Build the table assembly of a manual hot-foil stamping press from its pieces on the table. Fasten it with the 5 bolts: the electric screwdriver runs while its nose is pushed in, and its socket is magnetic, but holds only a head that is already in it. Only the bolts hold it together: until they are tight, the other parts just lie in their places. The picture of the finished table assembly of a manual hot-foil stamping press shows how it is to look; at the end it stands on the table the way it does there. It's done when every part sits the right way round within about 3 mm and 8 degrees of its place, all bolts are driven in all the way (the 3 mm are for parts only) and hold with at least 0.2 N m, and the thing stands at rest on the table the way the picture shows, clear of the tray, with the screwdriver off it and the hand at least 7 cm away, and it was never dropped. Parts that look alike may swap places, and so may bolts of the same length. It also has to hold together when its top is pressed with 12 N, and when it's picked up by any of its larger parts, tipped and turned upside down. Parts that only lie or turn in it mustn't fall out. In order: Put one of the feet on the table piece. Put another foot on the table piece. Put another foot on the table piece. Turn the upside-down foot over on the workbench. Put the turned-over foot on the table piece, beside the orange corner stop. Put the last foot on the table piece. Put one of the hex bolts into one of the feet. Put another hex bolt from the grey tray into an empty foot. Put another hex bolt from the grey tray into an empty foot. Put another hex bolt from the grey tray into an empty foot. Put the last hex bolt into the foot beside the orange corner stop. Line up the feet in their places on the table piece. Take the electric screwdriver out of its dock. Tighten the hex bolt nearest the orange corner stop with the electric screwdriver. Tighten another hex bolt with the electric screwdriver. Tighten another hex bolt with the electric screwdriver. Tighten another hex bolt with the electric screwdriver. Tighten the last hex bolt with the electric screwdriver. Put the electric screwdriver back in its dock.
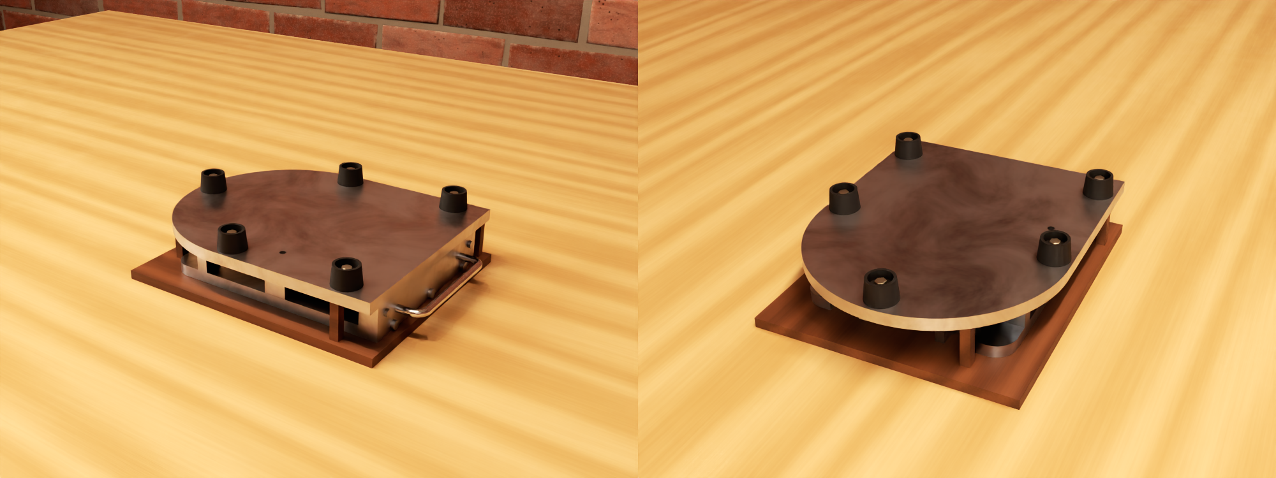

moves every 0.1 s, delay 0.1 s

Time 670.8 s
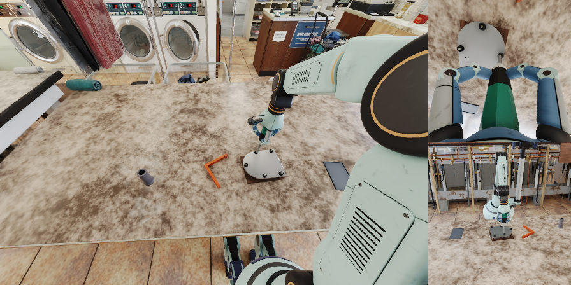C551 R554619355496600498523503597029t500477632i519509632m481512631e553517278

hold
hold
hold
hold
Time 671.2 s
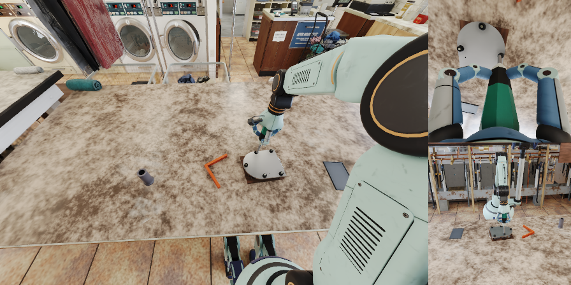C551 R554619355496600498523503597029t500477632i519509632m481512631e553517278

hold
hold
R500505500
R500508500
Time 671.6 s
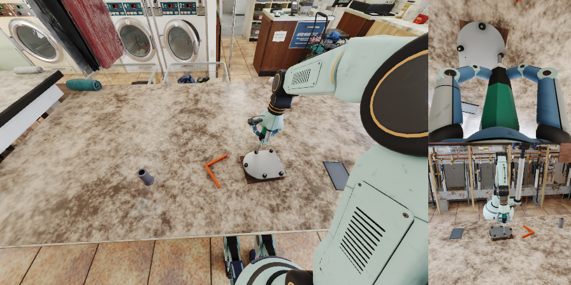C551 R554619355496600498523503597029t500477632i519509632m481512631e553517278

R501510500
R501513500i474487479m523486481
R500515500
R500517500
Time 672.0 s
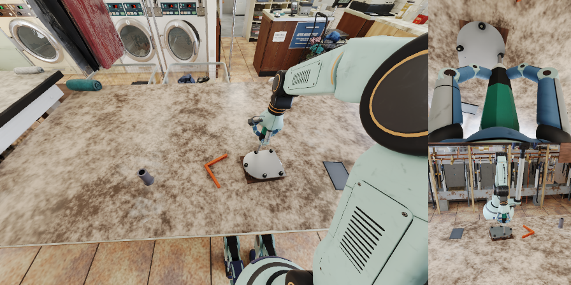C551 R554620355496600498523503597029t500477631i519509632m481512631e553517279

R500518500
hold
hold
hold
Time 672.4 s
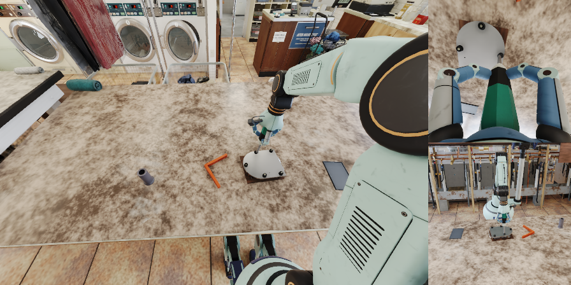C551 R554620355496600499523502597029t500476631i519509631m480512631e553517279

hold
hold
hold
hold
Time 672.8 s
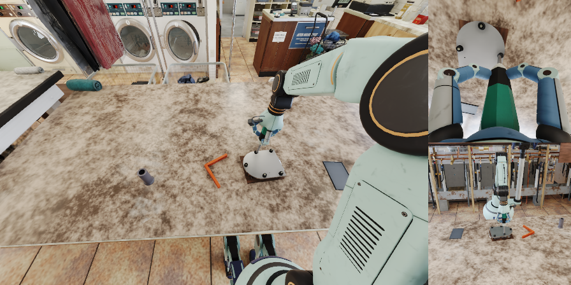C551 R554620355496600499523502597029t500476631i519509631m480512631e553517279

hold
hold
hold
hold
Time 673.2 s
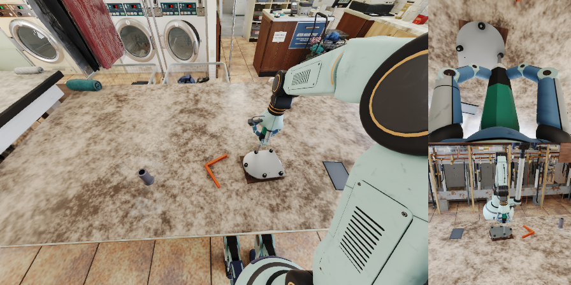C551 R554620355496600499523502597029t500476631i519509631m480512631e553517279

hold
hold
hold
hold
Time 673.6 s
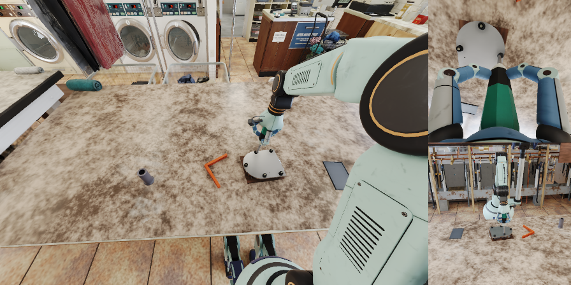C551 R554620355496600499523502597029t500476631i519509631m480512631e553517279

hold
hold
hold
hold
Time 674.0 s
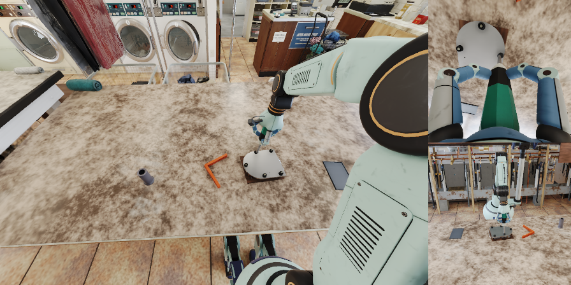C551 R554620355496600499523502597029t500476631i519509631m480512631e553517279

hold
hold
hold
hold
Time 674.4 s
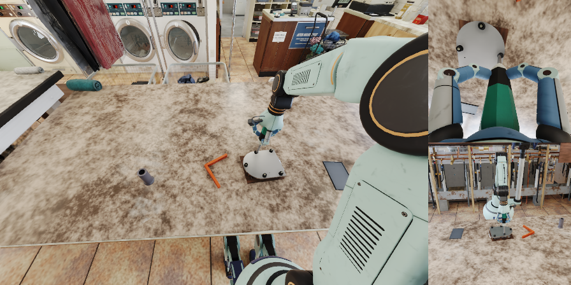C551 R554620355496600499523502597029t500476631i519509631m480512631e553517279

hold
hold
hold
hold
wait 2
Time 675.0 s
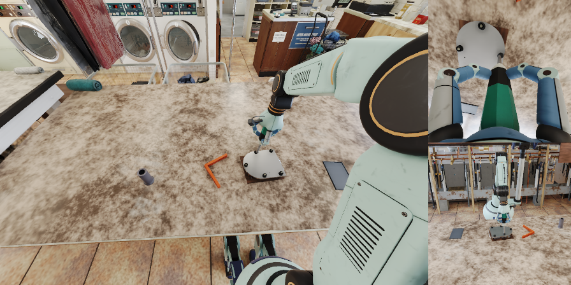C551 R554620355496600499523502597029t500476631i519509631m480512631e553517279

hold
hold
hold
hold
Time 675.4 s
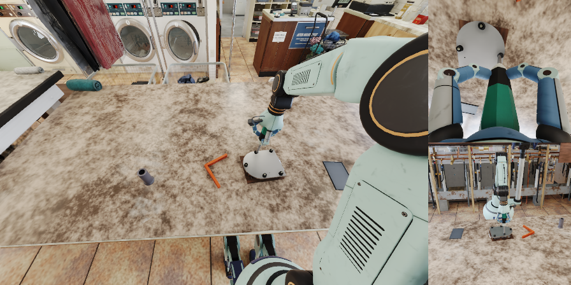C551 R554620355496600499523502597029t500476631i519509631m480512631e553517279

hold
hold
R499518501
hold
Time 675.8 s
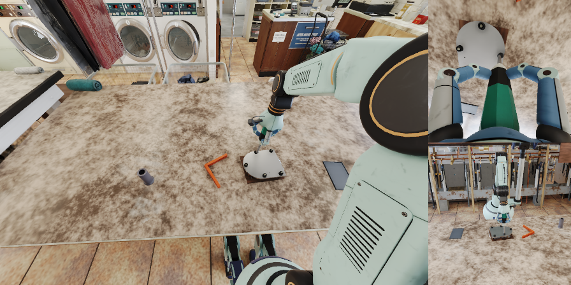C551 R554620355496600499523502597029t500476631i519509631m480512631e553517279

R499518500
hold
R500518499
hold
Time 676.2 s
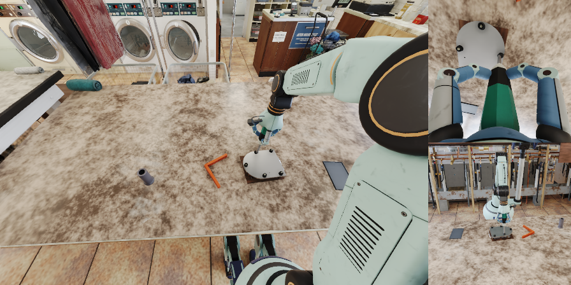C551 R554620355496600499523502597029t500476631i519509631m480512631e553517279

R500518500
hold
R500517501
hold
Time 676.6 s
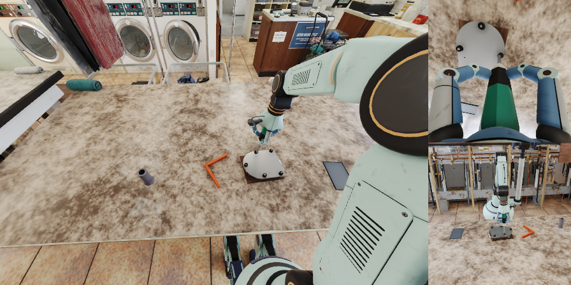C551 R554620355496600499523502597029t500476631i519509631m480512631e553517279

R499517500
hold
hold
hold
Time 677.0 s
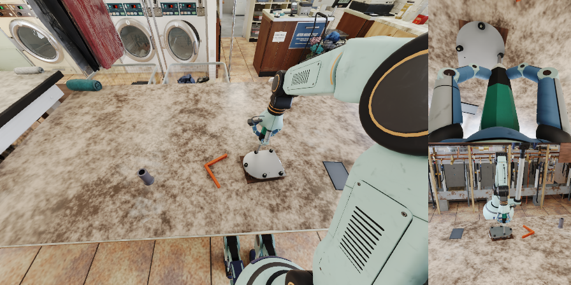C551 R554620355496600499523502597029t500476631i519509631m480512631e553517279

hold
hold
R500515500
R500506500
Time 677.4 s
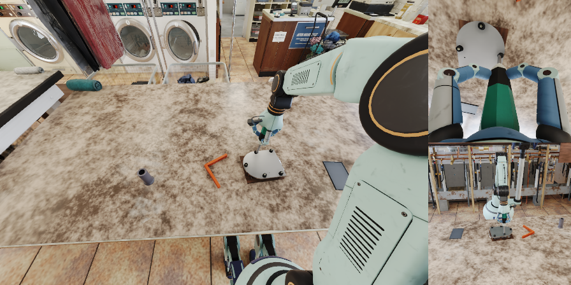C551 R554620355496600499523502597029t500476631i519509631m480512631e553517279

R499497500
R499494499
R499495499
R500497500i474487478
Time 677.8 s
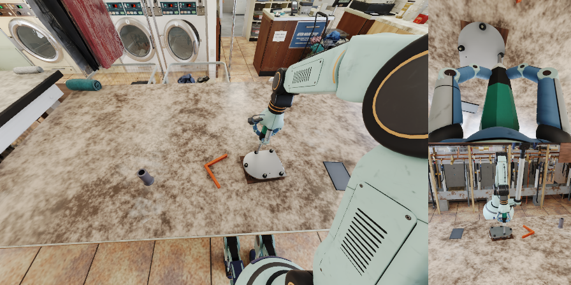C551 R554618354496600498523503597029t500477632i519509632m480512631e553516277

hold
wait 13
R500499499
R501499499
hold
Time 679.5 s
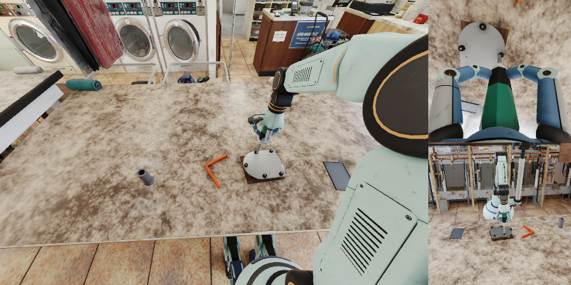C551 R554618354496600497523503597029t500477632i519509632m480512631e553516277

hold
R499500500
R499501500
R500502500m524486480
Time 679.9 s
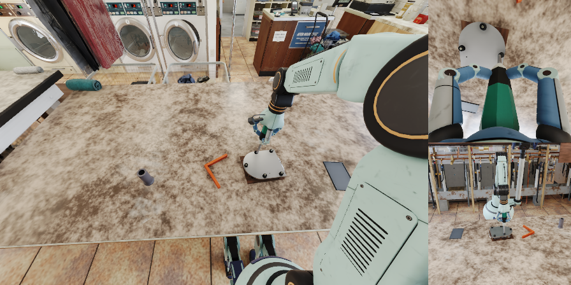C551 R554618354496600498523503597029t500477632i519509632m480512631e553516277

hold
R500502500
hold
hold
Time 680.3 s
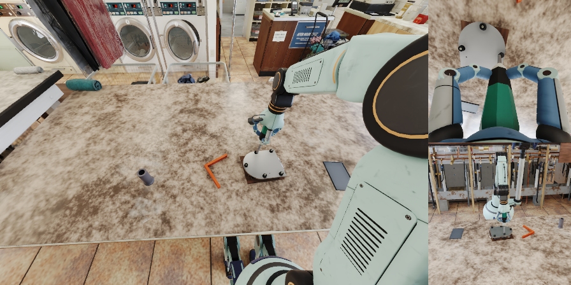C551 R554618354496600498523503597029t500477632i519509632m480512631e553517278

hold
hold
hold
R500502500
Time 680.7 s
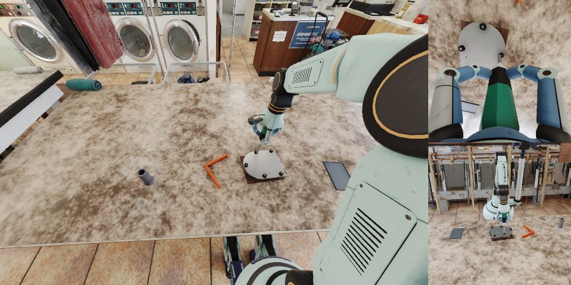C551 R554618354496600498523503597029t500477632i519509632m480512631e553517278

hold
R501503500
hold
R500503500i474486478
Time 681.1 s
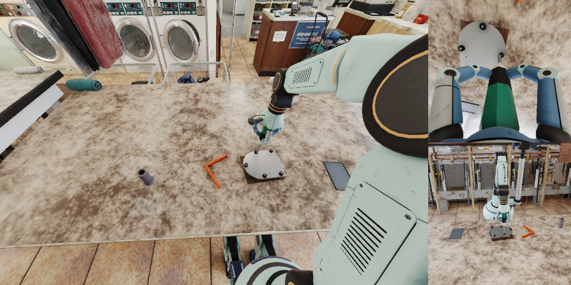C551 R554618354496600498523503597029t500477632i519509632m481512631e553517278

hold
R500503500
R500503500
hold
